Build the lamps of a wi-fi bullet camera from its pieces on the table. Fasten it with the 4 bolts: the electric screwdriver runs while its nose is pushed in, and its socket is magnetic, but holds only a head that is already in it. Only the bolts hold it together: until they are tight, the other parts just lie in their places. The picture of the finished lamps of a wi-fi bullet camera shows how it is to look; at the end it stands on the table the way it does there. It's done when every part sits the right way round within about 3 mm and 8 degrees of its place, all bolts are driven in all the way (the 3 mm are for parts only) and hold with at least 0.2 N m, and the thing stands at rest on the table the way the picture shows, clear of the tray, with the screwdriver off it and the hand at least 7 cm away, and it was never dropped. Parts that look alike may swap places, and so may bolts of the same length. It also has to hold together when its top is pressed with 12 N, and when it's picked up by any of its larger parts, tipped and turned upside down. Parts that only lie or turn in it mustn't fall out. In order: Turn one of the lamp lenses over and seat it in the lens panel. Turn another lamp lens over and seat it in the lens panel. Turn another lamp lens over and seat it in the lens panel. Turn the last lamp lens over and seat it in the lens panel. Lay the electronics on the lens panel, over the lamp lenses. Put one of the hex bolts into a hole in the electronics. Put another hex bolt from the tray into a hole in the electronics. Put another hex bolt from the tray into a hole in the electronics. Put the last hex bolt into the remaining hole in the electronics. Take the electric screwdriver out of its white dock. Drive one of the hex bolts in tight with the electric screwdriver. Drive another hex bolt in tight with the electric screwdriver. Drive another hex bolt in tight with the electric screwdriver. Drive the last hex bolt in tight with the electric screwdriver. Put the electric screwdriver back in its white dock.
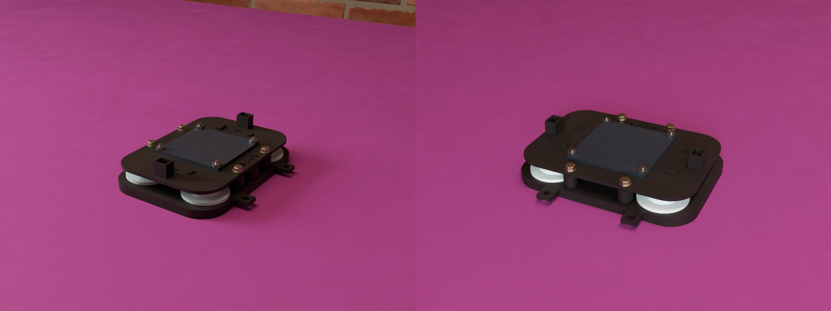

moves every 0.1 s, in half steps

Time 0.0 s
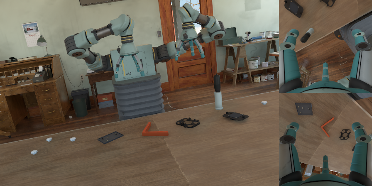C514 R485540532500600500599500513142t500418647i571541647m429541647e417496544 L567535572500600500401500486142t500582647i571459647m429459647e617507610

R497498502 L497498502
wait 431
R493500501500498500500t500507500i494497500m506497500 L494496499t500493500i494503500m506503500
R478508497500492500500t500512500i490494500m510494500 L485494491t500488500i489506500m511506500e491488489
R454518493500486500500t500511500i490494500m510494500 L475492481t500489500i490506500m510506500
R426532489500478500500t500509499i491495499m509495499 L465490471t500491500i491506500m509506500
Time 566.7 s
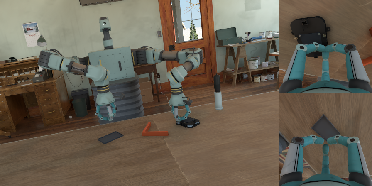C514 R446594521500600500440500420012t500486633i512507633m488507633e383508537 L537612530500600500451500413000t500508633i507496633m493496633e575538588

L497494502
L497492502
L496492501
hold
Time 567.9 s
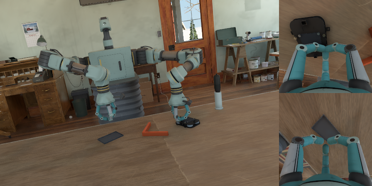C514 R446594521500600500440500420012t500486633i512507633m488507633e383508537 L537612530500600500451500413000t500508633i507496633m493496633e575538588

hold
hold
hold
hold
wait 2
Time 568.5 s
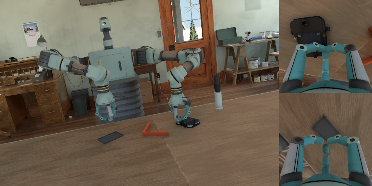C514 R446594521500600500440500420012t500486633i512507633m488507633e383508537 L537612530500600500451500413000t500508633i507496633m493496633e575538588

hold
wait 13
L498496501
L498492501
hold
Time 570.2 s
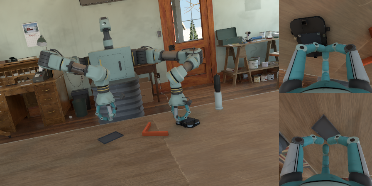C514 R446594521500600500440500420012t500486633i512507633m488507633e383508537 L537611530500600500451500413000t500508633i507496633m493496633e575538588

hold
hold
hold
L498498501
L498500501
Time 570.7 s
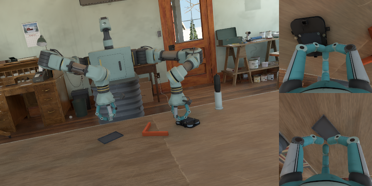C514 R446594521500600500440500420012t500486633i512507633m488507633e383508537 L537611530500600500451500413000t500508633i507496633m493496633e575538588

L498502501
L497502502
Lt500497498
L497500502
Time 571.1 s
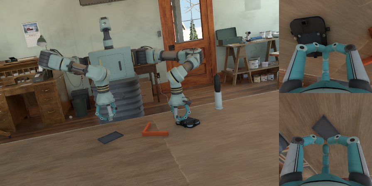C514 R446594521500600500440500420012t500486633i512507633m488507633e383508537 L537611530500600500451500413000t500508633i507496633m493496633e575538588

L498500501
hold
hold
hold
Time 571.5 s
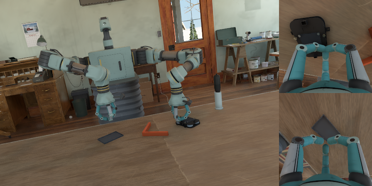C514 R446594521500600500440500420012t500486633i512507633m488507633e383508537 L537611530500600500451500413000t500508633i507496633m493496633e575538588

hold
hold
hold
hold
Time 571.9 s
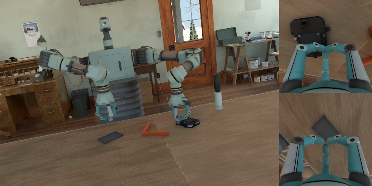C514 R446594521500600500440500420012t500486633i512507633m488507633e383508537 L537611530500600500451500413000t500508633i507496633m493496633e575538588

hold
hold
hold
hold
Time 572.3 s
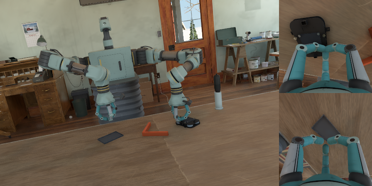C514 R446594521500600500440500420012t500486633i512507633m488507633e383508537 L537611530500600500451500413000t500508633i507496633m493496633e575538588

hold
hold
hold
hold
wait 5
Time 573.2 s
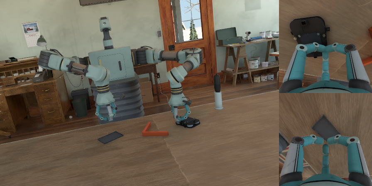C514 R446594521500600500440500420012t500486633i512507633m488507633e383508537 L537611530500600500451500413000t500508633i507496633m493496633e575538588

L500496503
L498492504
hold
hold
